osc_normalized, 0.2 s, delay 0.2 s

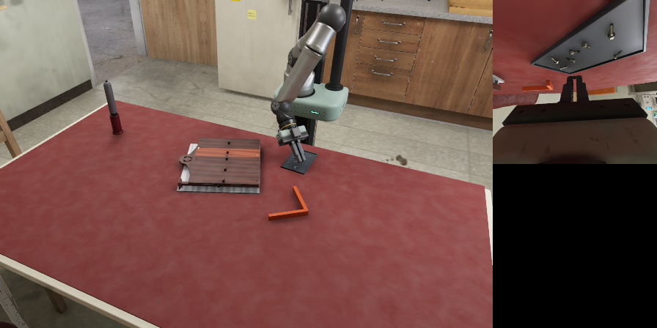R 528 166 798, 50 58 -64, -75 66 0, 6. Base. Camera 1688 443 1616, -75 -32 -58, -40 92 0

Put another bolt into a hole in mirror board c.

[0.089, -0.234, 0.099, -0.160, 0.120, 0.065, 1.00, 0.000, 0.000, 0.000]
